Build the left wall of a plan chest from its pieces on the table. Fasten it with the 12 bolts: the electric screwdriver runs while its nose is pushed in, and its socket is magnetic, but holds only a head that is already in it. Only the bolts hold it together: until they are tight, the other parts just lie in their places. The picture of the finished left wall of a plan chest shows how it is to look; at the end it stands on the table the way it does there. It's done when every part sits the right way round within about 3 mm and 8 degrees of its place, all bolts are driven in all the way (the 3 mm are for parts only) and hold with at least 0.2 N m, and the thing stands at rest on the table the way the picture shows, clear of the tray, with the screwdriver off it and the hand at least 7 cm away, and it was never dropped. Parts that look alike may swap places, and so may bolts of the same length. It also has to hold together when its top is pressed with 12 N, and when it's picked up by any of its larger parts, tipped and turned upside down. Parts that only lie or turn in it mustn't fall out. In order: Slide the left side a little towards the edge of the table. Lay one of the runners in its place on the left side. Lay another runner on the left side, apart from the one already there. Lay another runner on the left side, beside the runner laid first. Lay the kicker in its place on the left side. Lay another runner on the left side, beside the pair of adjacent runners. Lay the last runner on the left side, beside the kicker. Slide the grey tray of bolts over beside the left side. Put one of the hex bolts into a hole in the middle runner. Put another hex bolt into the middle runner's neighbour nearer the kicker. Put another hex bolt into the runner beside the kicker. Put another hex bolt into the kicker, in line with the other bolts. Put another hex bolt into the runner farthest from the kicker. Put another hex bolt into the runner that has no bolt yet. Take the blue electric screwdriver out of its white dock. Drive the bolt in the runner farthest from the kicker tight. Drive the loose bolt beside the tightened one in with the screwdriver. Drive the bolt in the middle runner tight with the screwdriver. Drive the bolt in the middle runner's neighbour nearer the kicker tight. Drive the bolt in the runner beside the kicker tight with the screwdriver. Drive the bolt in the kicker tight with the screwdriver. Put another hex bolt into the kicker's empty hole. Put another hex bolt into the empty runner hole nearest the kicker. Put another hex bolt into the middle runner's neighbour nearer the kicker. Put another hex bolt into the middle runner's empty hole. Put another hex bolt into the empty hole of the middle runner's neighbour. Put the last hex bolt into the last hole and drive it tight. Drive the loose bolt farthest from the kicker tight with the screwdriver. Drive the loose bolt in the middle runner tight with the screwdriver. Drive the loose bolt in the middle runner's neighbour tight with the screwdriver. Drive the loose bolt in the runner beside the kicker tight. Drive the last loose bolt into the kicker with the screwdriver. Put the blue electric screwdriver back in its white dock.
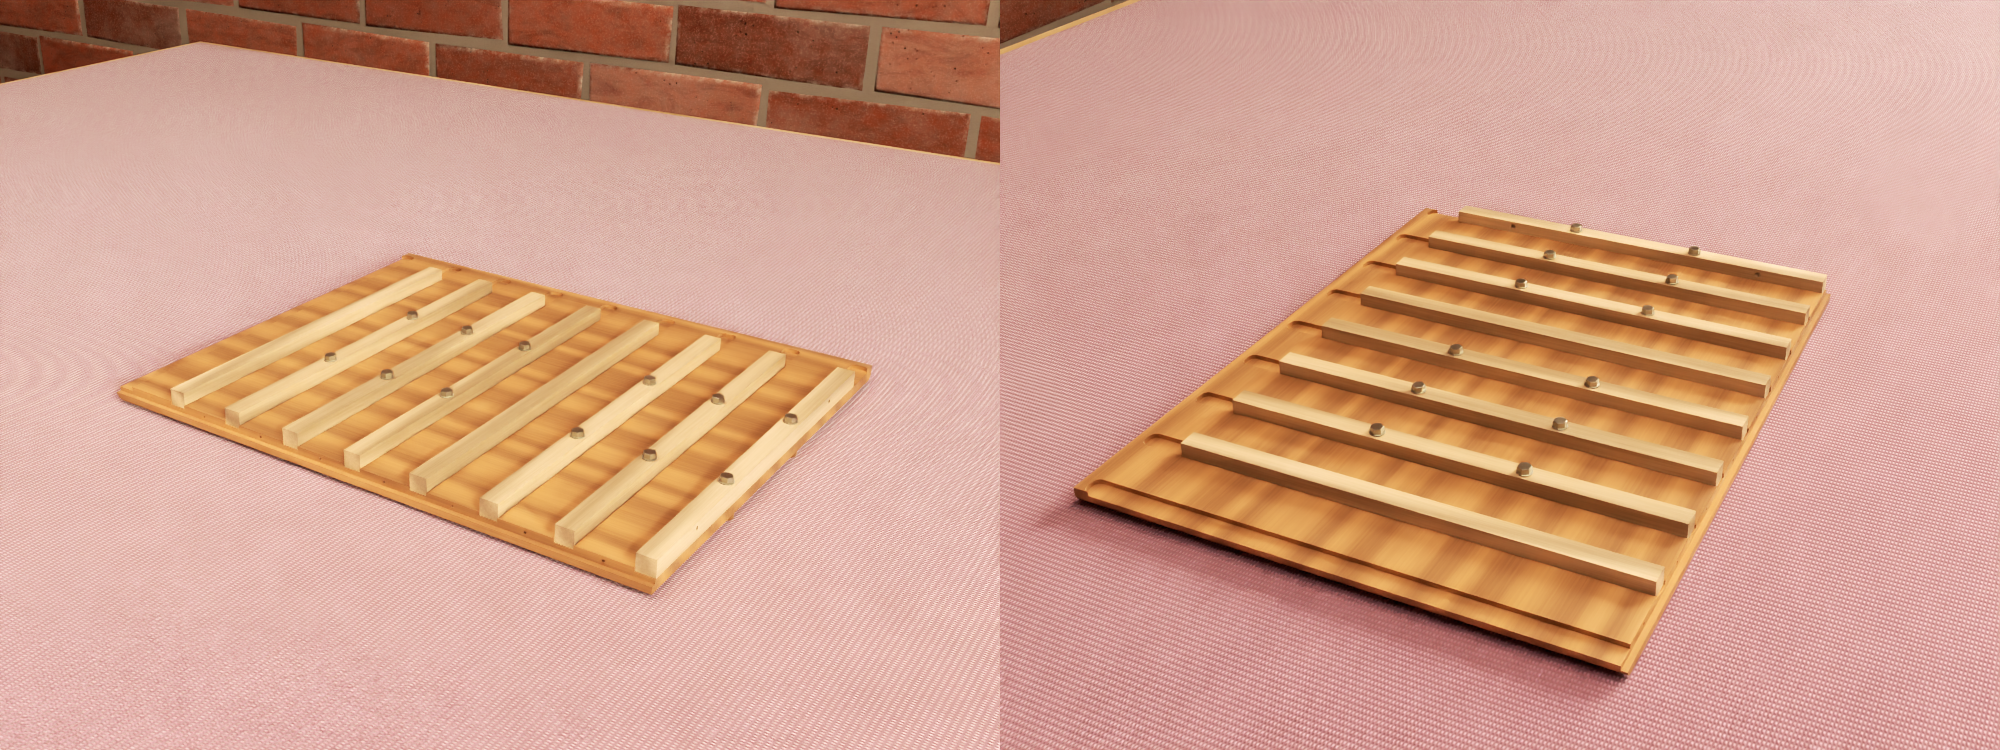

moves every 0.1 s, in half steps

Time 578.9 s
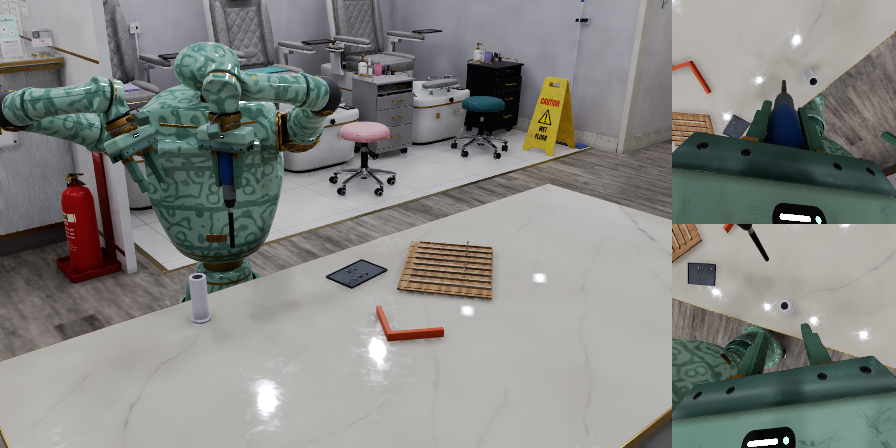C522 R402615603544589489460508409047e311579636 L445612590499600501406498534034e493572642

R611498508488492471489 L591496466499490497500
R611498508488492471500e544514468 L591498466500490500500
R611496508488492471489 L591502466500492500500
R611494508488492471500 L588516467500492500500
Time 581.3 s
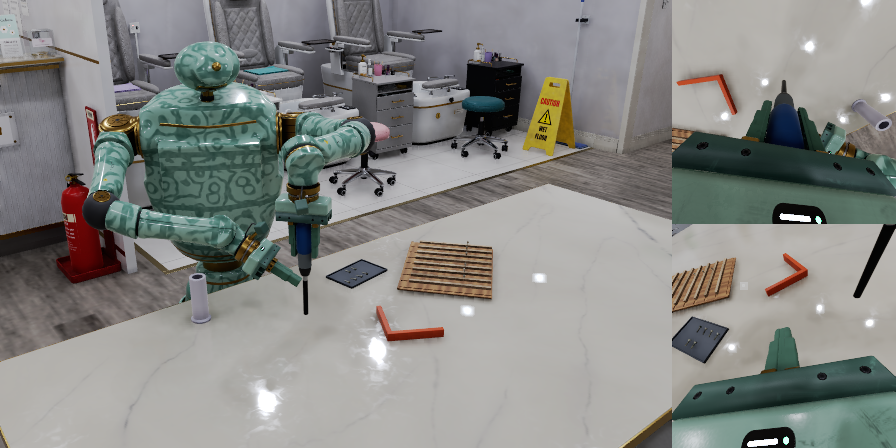C522 R478679608584550479476499403000e361636621 L483646575499600500403499523034e513596641

hold
R499500502
hold
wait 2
B499502500
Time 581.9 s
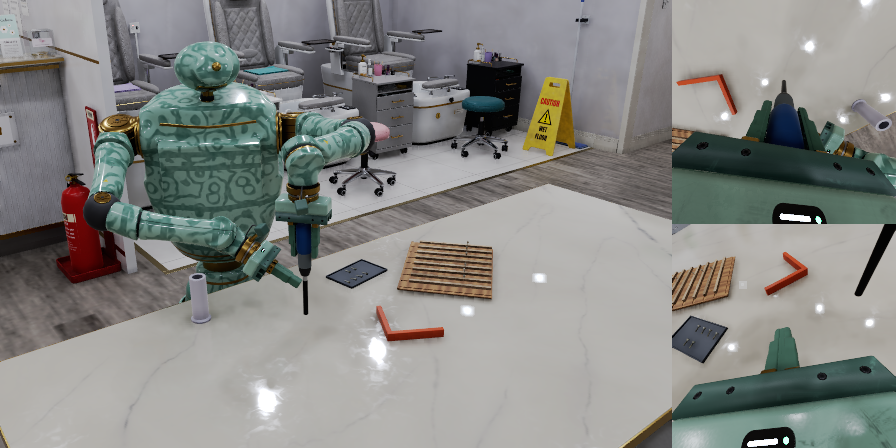C522 R478679608584550479476499403000e362637621 L483646575499600500403499523034e513596641

B496506500
B493512500
B489518500
B486524500
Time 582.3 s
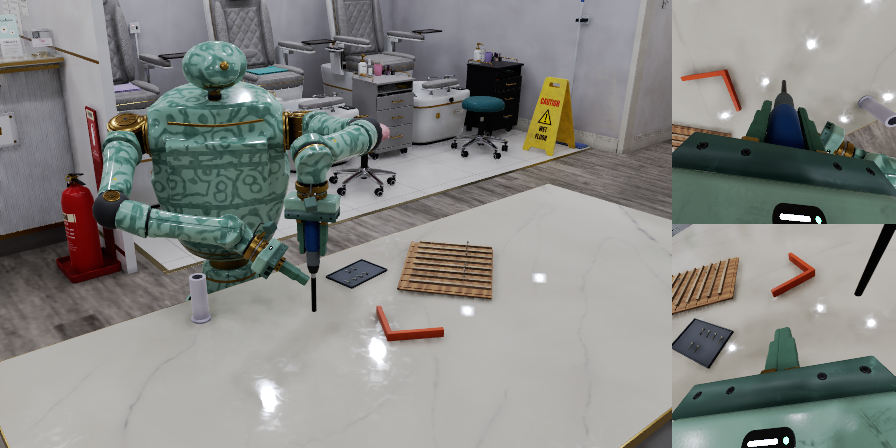C522 R484679612584550479476499403000e366637625 L489646580499600500403499523034e518596645

R501498503 B483529500
B480533500
B478537500
B476541500
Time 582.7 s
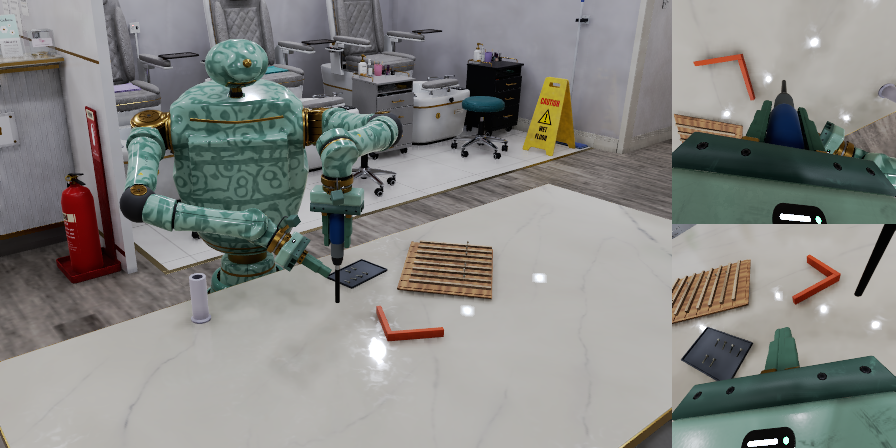C522 R498679622584550479476499403000e380637635 L503646590499600500403499523034e531596655

B474543500
B473544501
B473545501
B473545500
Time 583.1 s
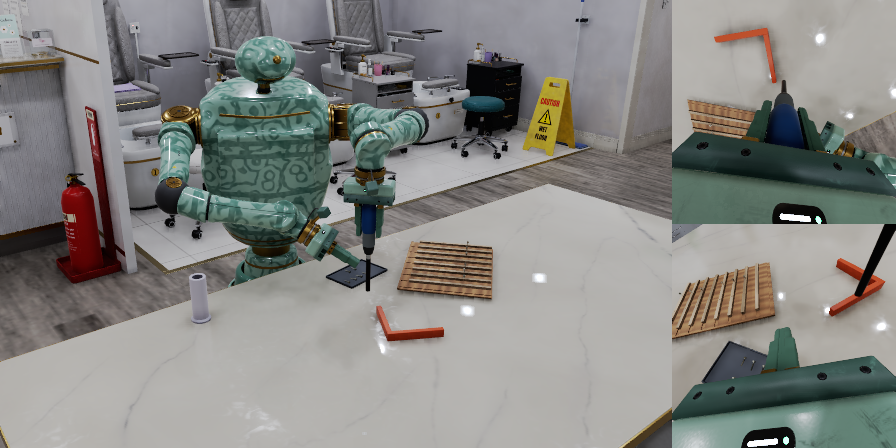C522 R517679636584550479477499403000e398637648 L522646604499600500403499523034e549596669

B474544500
B475542500
B477539500
B479535500
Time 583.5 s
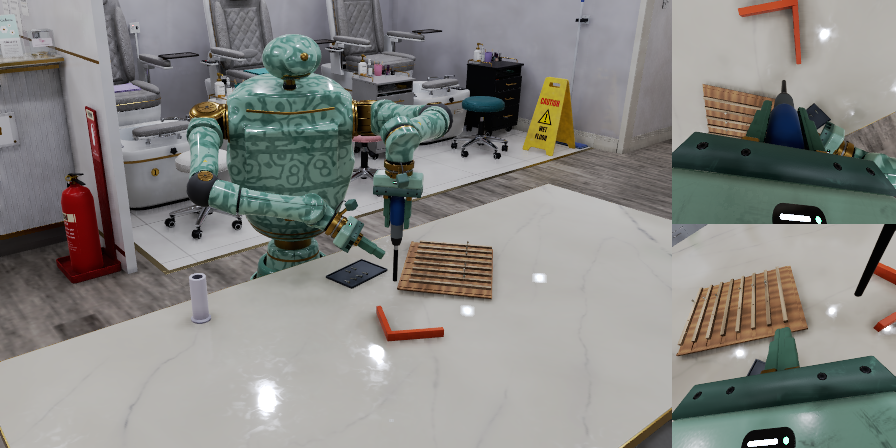C522 R533679649584550479477499403000e415637661 L538646617499600500403499523034e566596681

B481531500
B484526500
B488521501
B491515501
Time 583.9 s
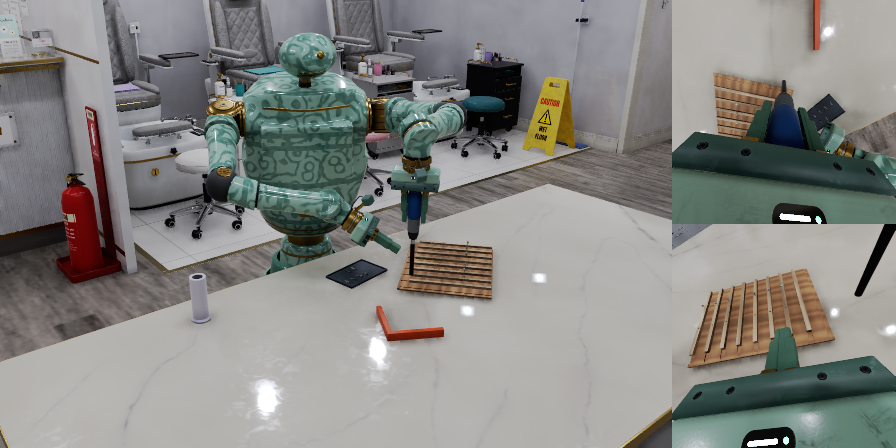C522 R543679657584550479477499403000e426637669 L548646624499600500403499523034e577596690

B495509500
B498505500
B497507500
B494516500
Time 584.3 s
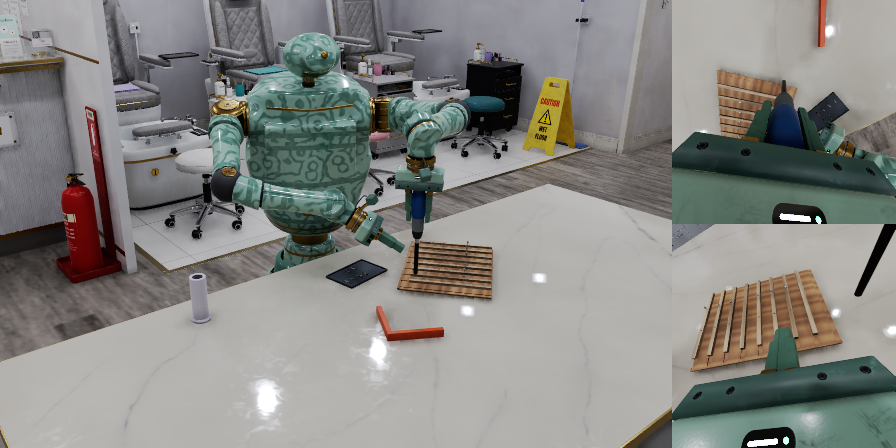C522 R546679658584550479477499403000e429637672 L551647626499600501403499523034e580596692

B490526500
B487534500
B486540500
B485542500
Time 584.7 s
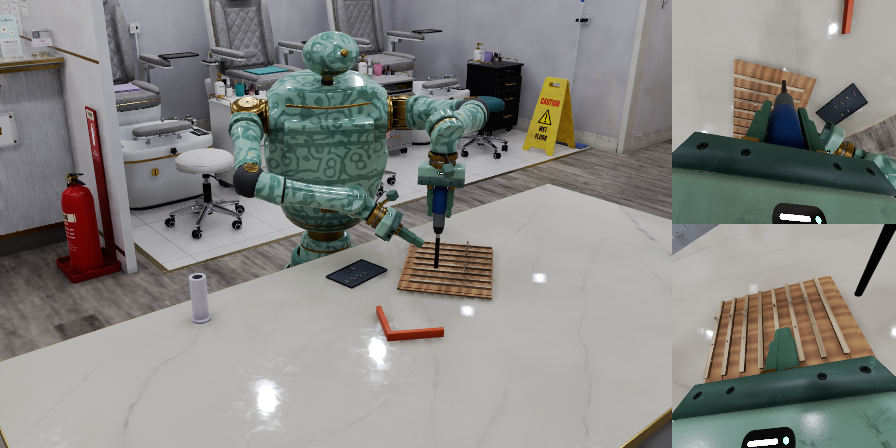C522 R561679666584550479477499403000e442637678 L567646634499600500403499523034e594596699

B485542500
B486539500
B488534500
B491526500
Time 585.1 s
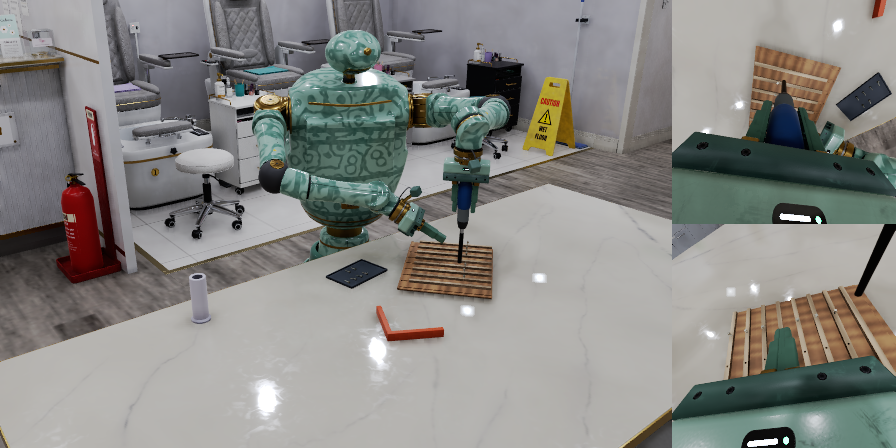C522 R577679674584550479477499403000e458637686 L582646641499600500403499523034e610596707

B494516500
hold
hold
hold
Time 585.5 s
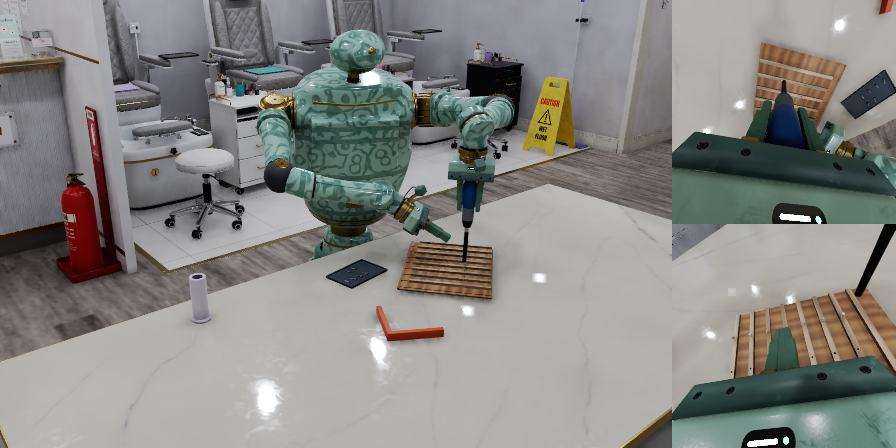C522 R579679675584550479477499403000e462637688 L584646642499600500403499523034e614596709

hold
hold
hold
hold
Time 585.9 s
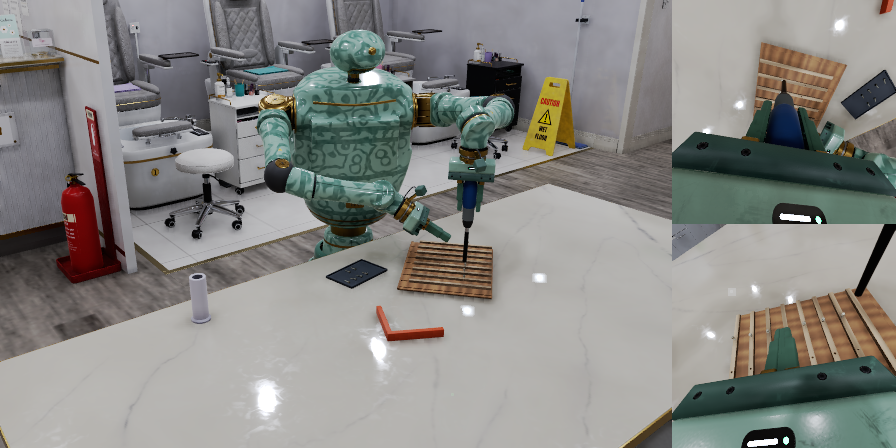C522 R579679675584550479477499403000e462637688 L584646643499600500403499523034e614596709

hold
hold
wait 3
R499504502 L499506502
R499516502 L497524503
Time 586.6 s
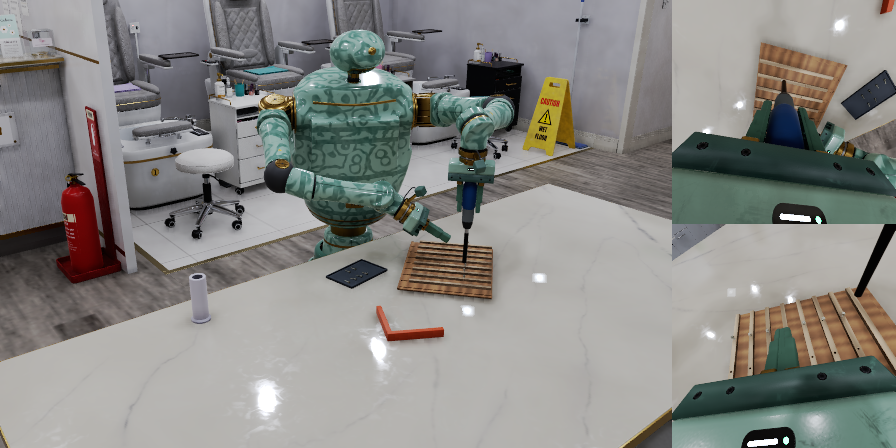C522 R579680675584550479477499403000e462637688 L584648643499600500403499523034e614597709

R499528502 L495534503
R499536502 L496530501
R499534504 L497518501
R501526503 L499506502
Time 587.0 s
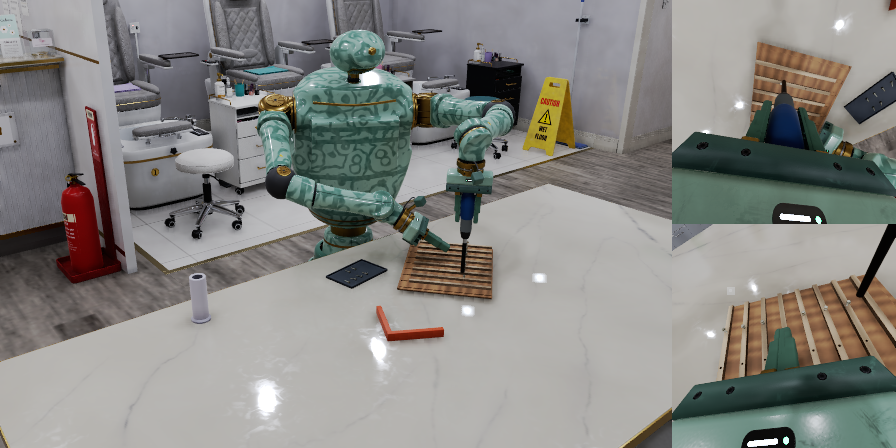C522 R579687675584550480477499403000e463642690 L583654643499600500403499523034e614600708

R501514503 L499498502
hold
hold
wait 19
R499500502
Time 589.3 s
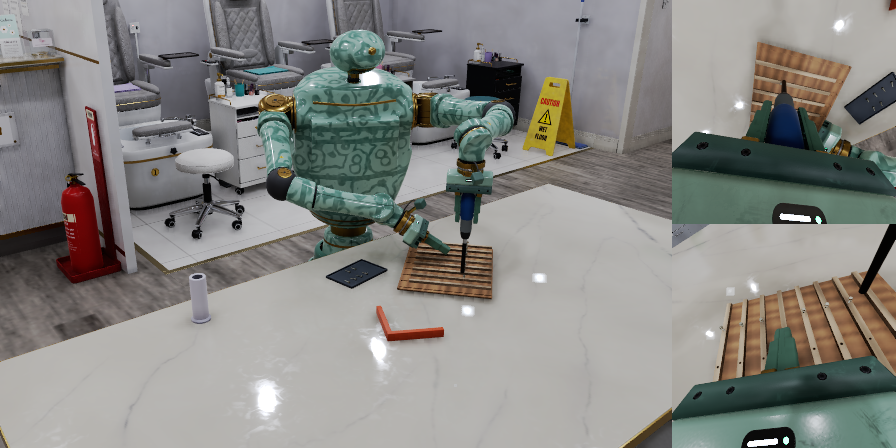C522 R579689675584550479477499403000e463644691 L583654643499600500403499523034e614601708

R504510501
R506520502
R506518502
R504510501
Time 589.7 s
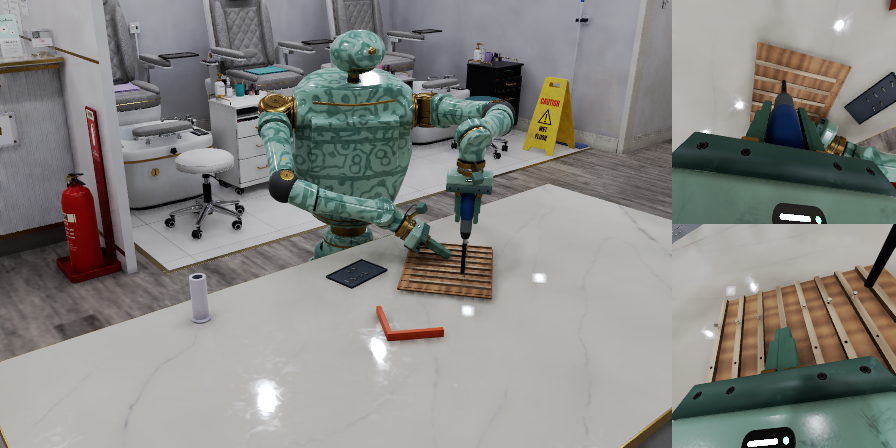C522 R580692675584550479477499403000e465646692 L583654643499600500403499523034e614601708

R499508502
R497510501
R498514499500500500500
R500518500e502514507
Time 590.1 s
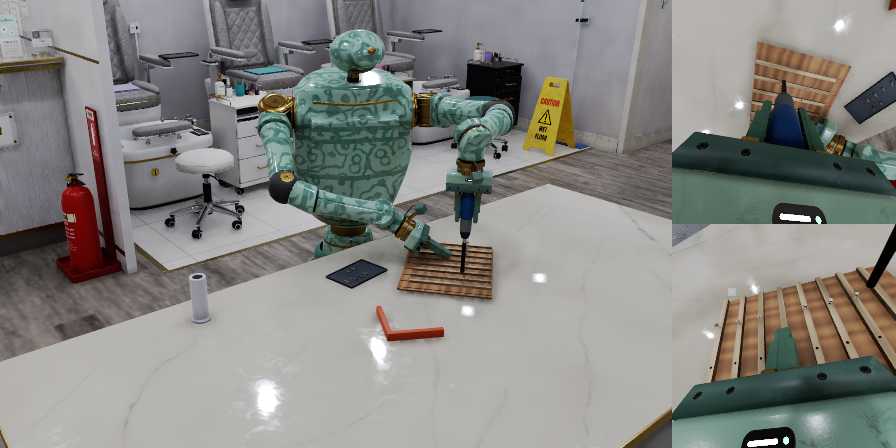C522 R581692675585548480477499403000e465647693 L583654643499600500403499523034e614601708

hold
R497520501
hold
hold
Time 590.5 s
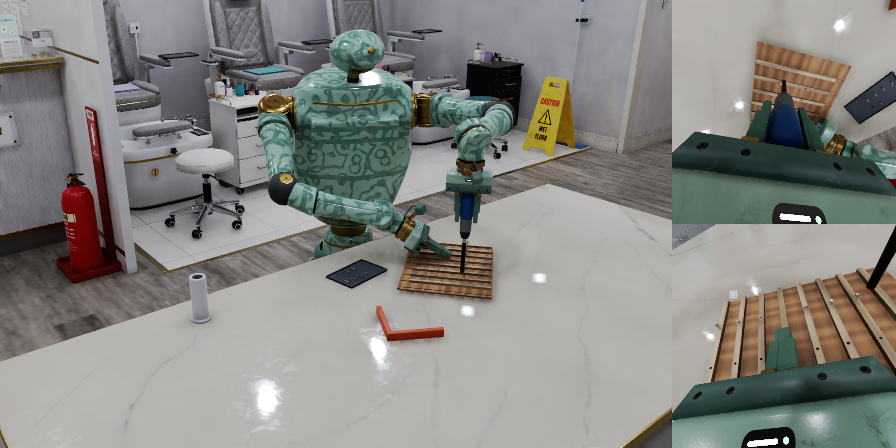C522 R581692675586547479477499403000e464649694 L583654643499600500403499523034e614601708

hold
hold
hold
hold
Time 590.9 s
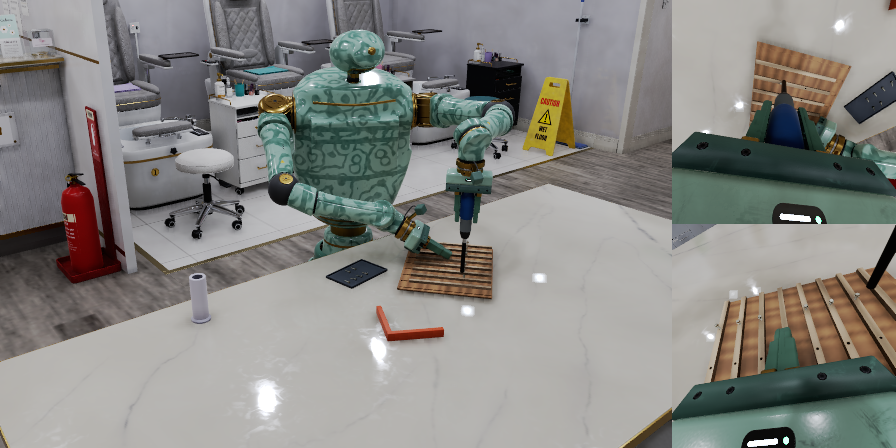C522 R581692675586547479477499403000e464649694 L583654643499600500403499523034e614601708

hold
hold
hold
hold
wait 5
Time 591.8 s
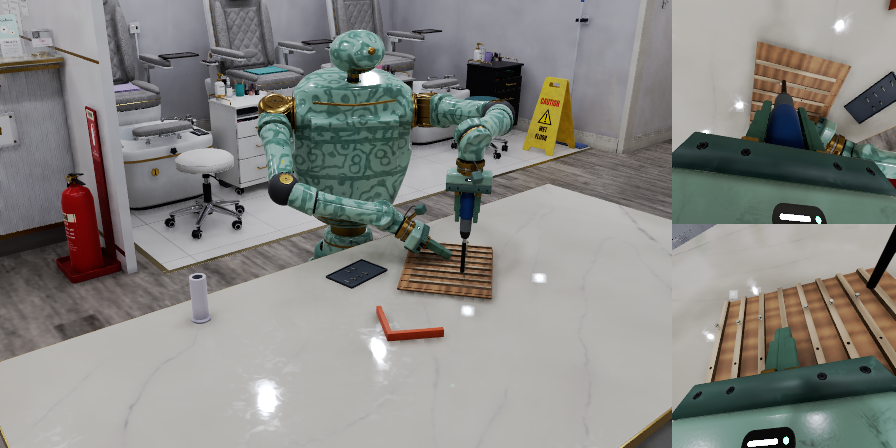C522 R581692675586547479477499403000e464649694 L583654643499600500403499523034e614601708

hold
hold
hold
hold
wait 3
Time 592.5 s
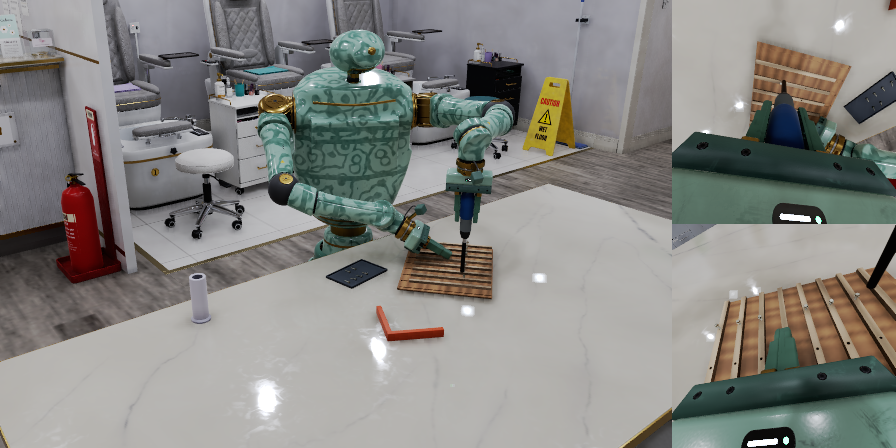C522 R581692675586547479477499403000e464649694 L583654643499600500403499523034e614601708

hold
hold
hold
hold
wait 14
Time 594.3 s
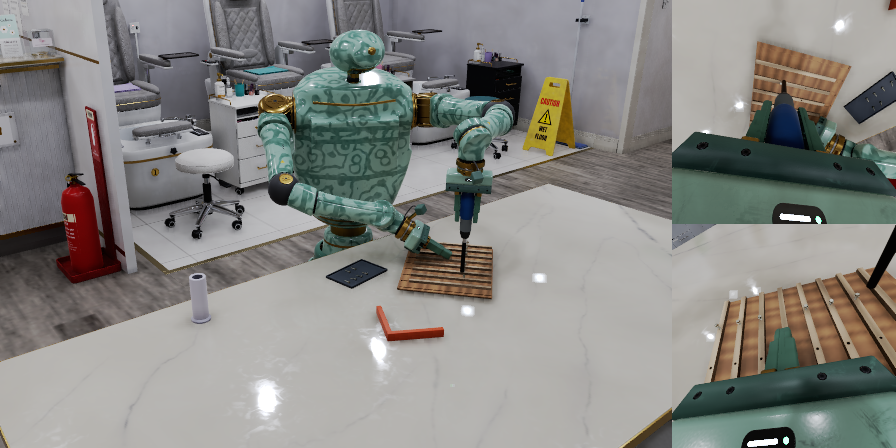C522 R581692675586547479477499403000e464649694 L583654643499600500403499523034e614601708

hold
hold
hold
hold
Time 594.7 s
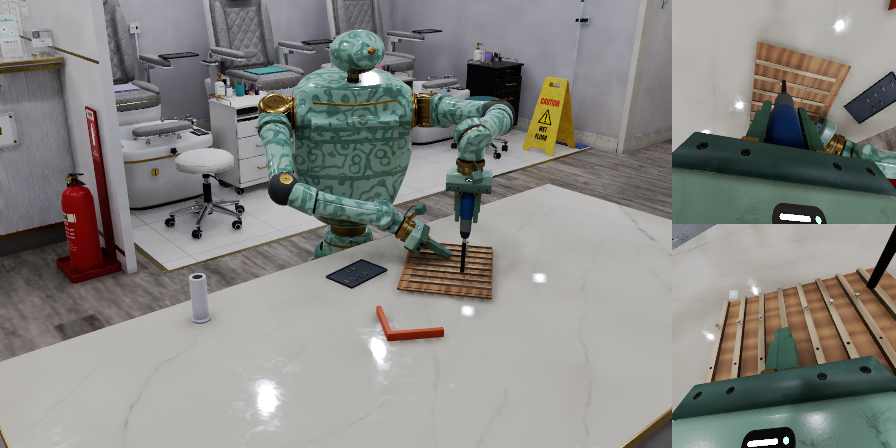C522 R581692675586547479477499403000e464649694 L583654643499600500403499523034e614601708

hold
hold
hold
hold
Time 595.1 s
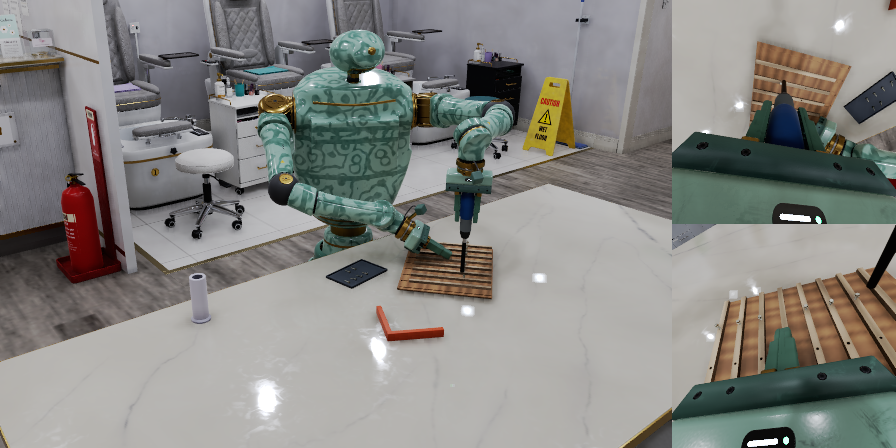C522 R581692675586547479477499403000e464649694 L583654643499600500403499523034e614601708

hold
L505502506
L509504511
L511508512
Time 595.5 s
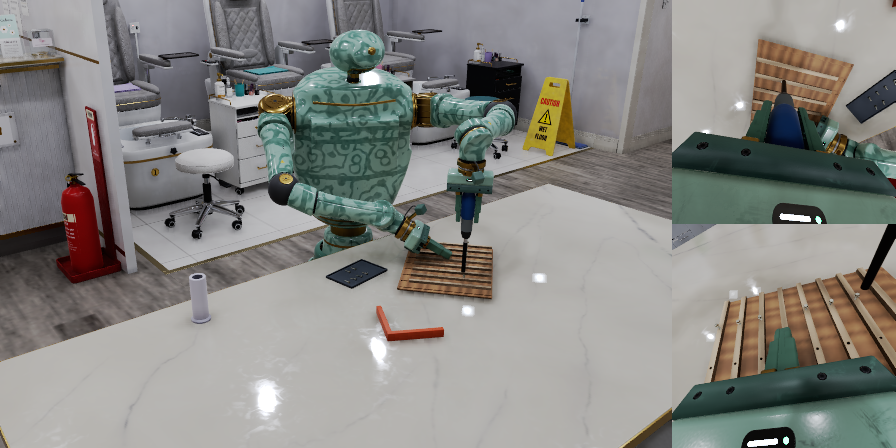C522 R581692675586547479477499403000e464649694 L584655644499600500403499523034e616601709

L506510508
L503508503
hold
hold
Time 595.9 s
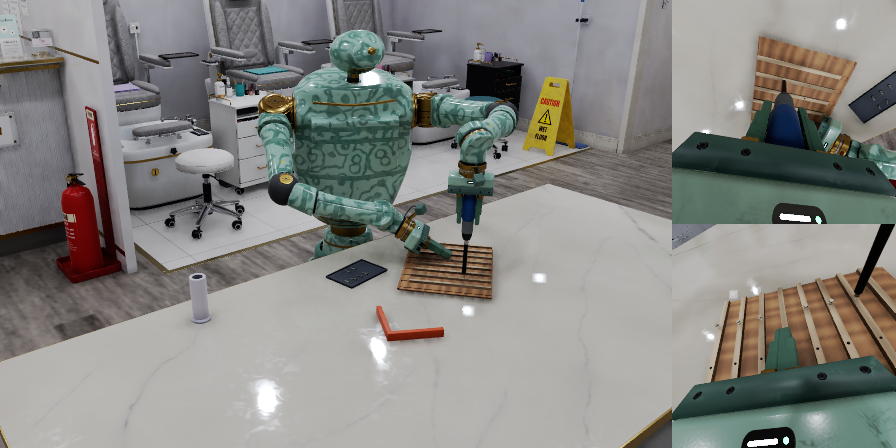C522 R581692675586547479477499403000e464649694 L585656645499600500403499523034e617602710

hold
hold
hold
hold
hold
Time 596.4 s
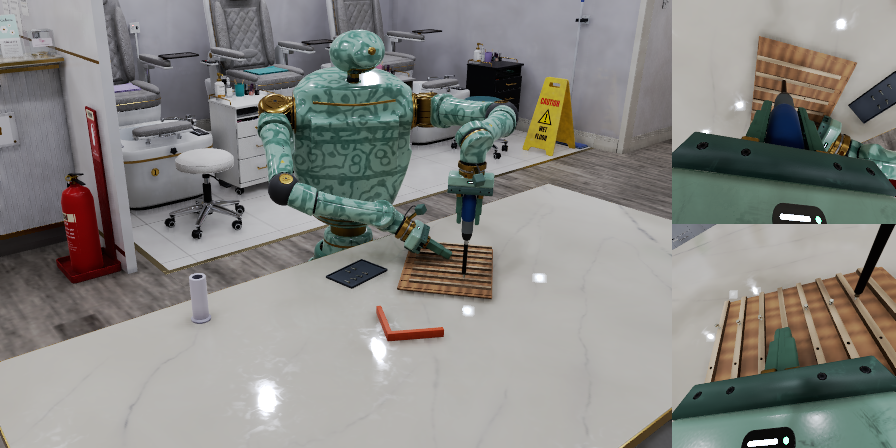C522 R581692675586547479477499403000e464649694 L585656645499600500403499523034e617602710

hold
hold
hold
L501500498
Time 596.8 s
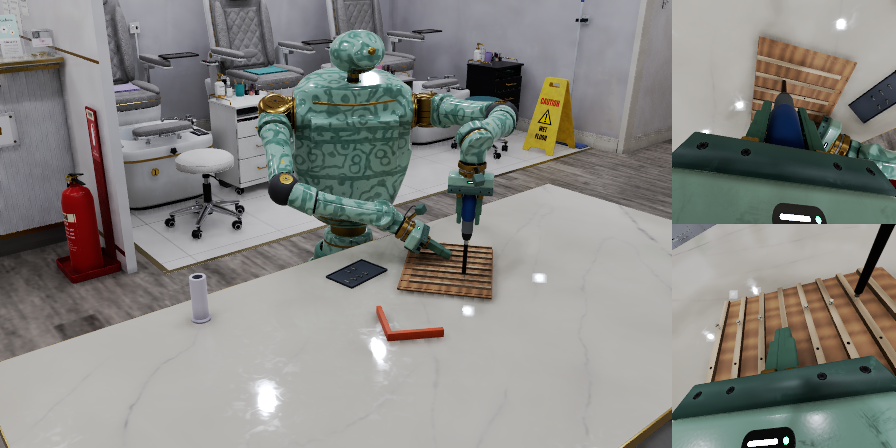C522 R581692675586547479477499403000e464649694 L585656645499600500403499523034e617602710

L503504499
L503508497
L501510498
L500512500
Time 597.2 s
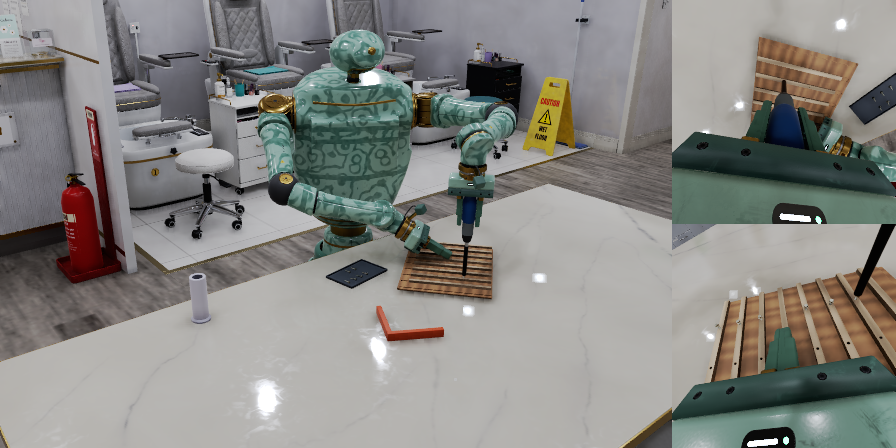C522 R581692675586547479477499403000e464649694 L585658645499600500403499523034e617602710

L500516500
L503514499
L503512499500500500500
L501512498
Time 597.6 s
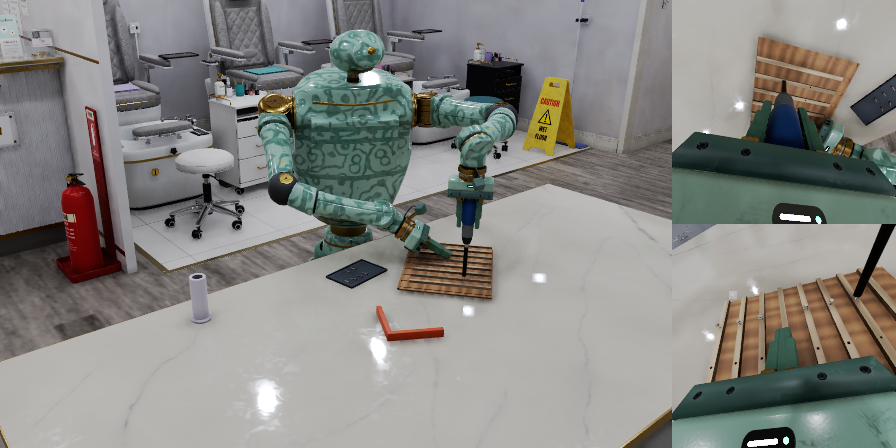C522 R581692676586547479477499403000e464649694 L585659645499600500403499523034e617603710

L501512498
L501514498
hold
L503514499
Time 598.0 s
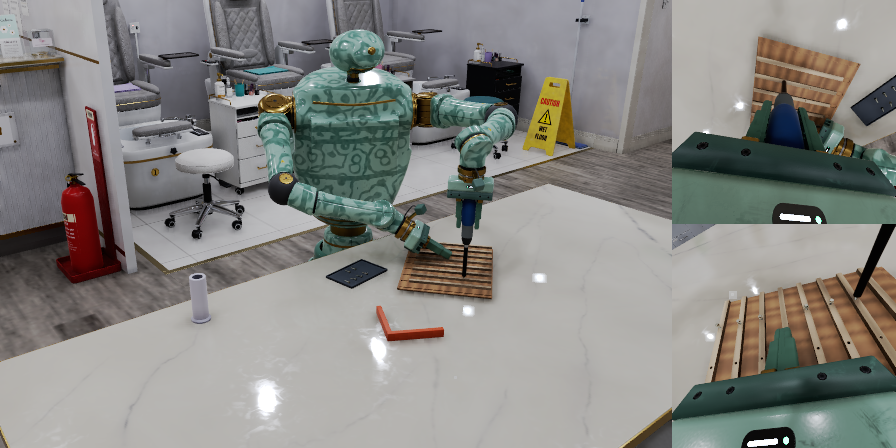C522 R581692676586547479477499403000e464649694 L585659645500600500403500523034e617603710

hold
L503516499
hold
hold
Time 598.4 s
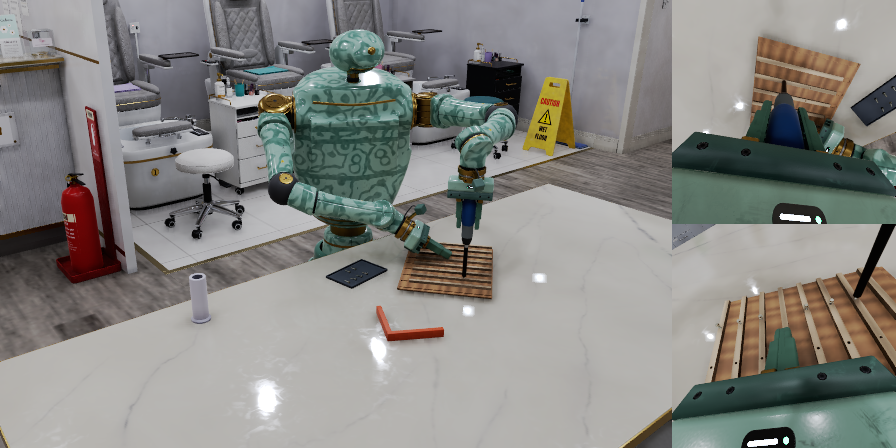C522 R581692676586547479477499403000e464649694 L585659645499600500403499523034e617604710

hold
hold
hold
hold
